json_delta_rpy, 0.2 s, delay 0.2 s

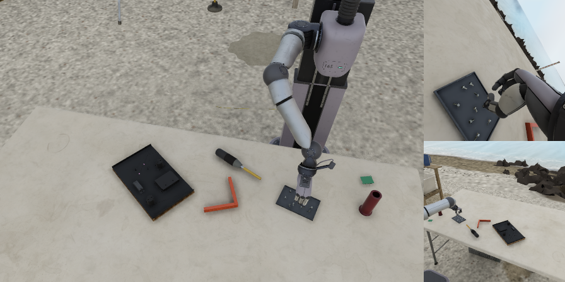R 625 -63 53, -1 0 -100, 100 -7 -1, 2, tips 14 28 91, 15 50 92, 5 36 63, -8 34 56. Base. Camera 1311 -244 1125, -64 -15 -76, -21 98 -1

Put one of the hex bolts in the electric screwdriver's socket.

{}
